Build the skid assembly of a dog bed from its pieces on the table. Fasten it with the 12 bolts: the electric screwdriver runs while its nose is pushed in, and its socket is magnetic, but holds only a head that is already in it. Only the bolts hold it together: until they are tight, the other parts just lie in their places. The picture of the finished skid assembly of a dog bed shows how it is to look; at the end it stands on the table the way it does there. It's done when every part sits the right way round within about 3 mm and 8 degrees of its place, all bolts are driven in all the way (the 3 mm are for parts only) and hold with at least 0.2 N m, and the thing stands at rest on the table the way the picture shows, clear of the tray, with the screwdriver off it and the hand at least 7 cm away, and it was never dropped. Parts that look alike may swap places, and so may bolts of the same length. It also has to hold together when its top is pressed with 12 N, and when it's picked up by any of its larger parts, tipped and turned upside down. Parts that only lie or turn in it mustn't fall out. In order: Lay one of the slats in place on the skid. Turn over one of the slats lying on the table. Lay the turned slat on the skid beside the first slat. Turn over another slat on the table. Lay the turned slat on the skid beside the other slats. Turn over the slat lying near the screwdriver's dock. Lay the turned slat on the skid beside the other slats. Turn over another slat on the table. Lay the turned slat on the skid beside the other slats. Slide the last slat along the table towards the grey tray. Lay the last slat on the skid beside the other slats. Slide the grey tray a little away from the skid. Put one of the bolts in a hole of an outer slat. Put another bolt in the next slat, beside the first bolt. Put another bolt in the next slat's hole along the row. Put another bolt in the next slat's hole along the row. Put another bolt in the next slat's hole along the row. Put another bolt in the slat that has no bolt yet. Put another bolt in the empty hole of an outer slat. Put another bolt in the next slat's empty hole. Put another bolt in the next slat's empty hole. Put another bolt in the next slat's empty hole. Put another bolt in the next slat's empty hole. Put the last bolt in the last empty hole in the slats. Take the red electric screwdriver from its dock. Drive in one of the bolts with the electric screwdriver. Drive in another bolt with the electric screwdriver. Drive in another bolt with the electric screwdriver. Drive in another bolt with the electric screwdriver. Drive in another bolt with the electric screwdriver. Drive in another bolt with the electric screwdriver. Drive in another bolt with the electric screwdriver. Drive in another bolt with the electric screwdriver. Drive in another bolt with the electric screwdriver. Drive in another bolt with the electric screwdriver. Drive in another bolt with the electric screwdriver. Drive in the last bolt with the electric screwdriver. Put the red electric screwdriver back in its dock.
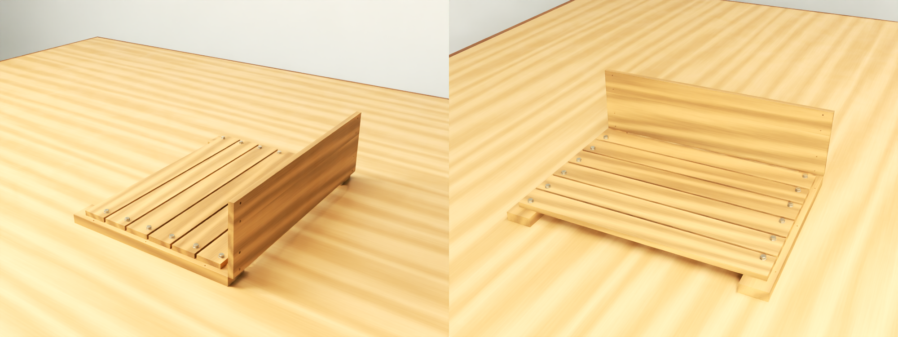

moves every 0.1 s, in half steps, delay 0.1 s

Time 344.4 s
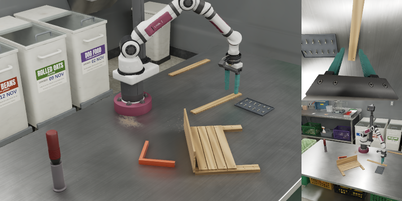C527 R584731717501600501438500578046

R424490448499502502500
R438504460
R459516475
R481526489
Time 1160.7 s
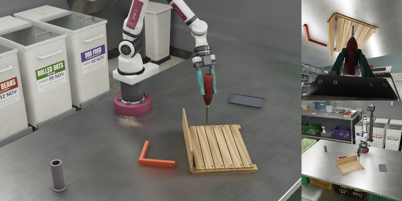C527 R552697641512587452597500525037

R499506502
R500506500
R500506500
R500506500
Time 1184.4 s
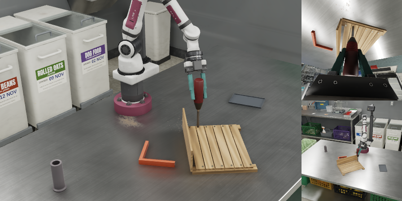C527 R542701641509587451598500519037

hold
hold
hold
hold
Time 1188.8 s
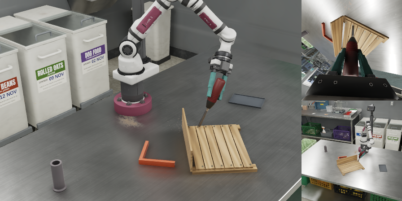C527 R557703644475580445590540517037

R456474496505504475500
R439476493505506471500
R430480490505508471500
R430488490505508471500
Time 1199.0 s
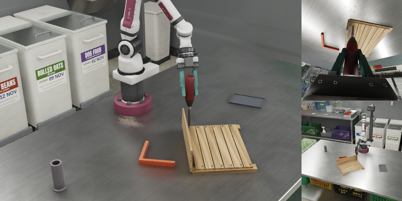C527 R533698641506587452599500512037

R499506502
R499506502
R500508500
R500512500
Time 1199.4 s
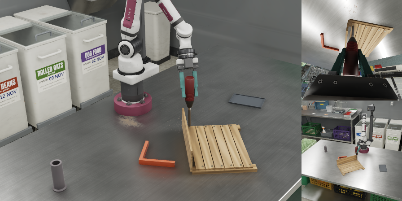C527 R533699641506587451599500512037

R500512500
R500510500500500500500
R500512500
hold
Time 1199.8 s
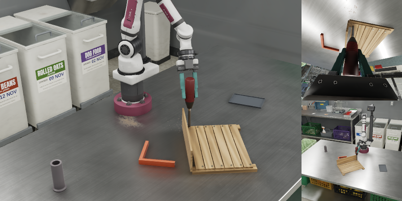C527 R533700641506587451599500512036

hold
hold
hold
hold
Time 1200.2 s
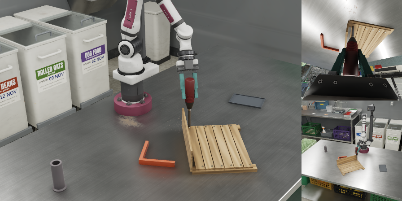C527 R533700641506587451599500512037

hold
R500506500
hold
R500506500
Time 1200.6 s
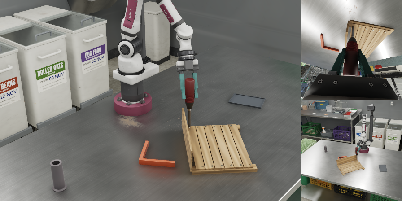C527 R533701641506587451599500512037

hold
R498506499
hold
hold
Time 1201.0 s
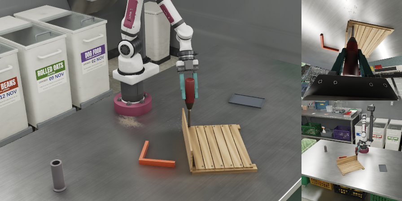C527 R533701641506587451599500512037

R500506500
hold
R500506500
hold
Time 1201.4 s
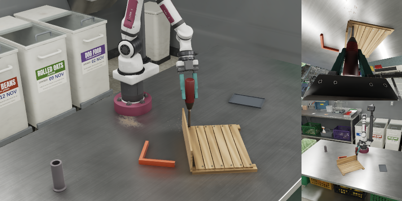C527 R533701641506587451599500512037

hold
R498506499
hold
R500506500
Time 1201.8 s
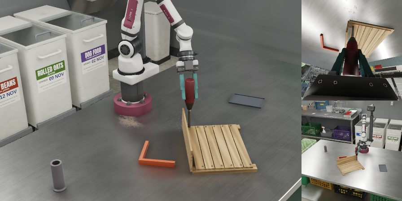C527 R533701641506587451599500512037

R500506500
hold
hold
R500506500
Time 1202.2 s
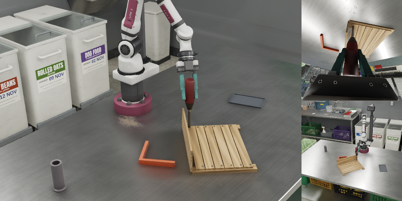C527 R533701641506587451599500512037

hold
hold
R498506499
hold
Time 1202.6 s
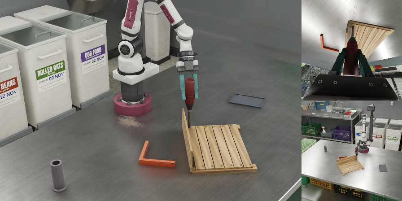C527 R533701641506587451599500512037

hold
hold
R500506500
hold
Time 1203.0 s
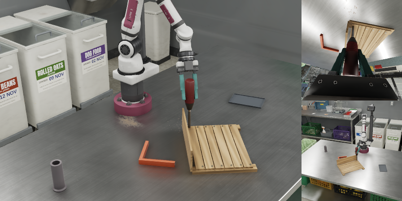C527 R533701641506587451599500512037

hold
hold
hold
hold
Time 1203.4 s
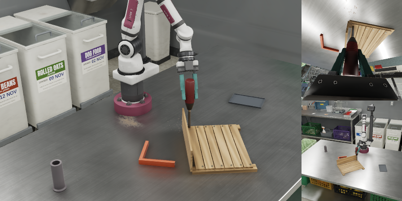C527 R533701641506587451599500512037

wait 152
R500502500
R503500499499500502500
R512500500499500506500
R521502500499500513500
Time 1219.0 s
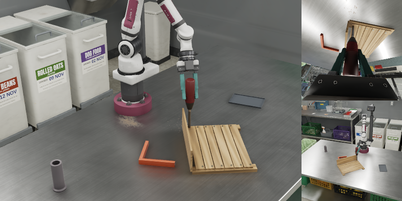C527 R534701641505587451599502512037

R529502502496500519500
R533504503497500521500
R536506502498500524500
R537510503498498524500
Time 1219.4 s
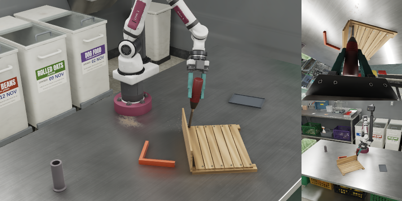C527 R540701642489585449597519511037

R535512504496498523500
R532510504497498521500
R526508503498498515500
R518502501500498509500
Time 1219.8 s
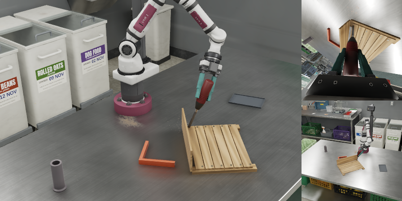C527 R545703643473581447592537511037

R512494500
R507480499499500497500
R500462500
R498444496
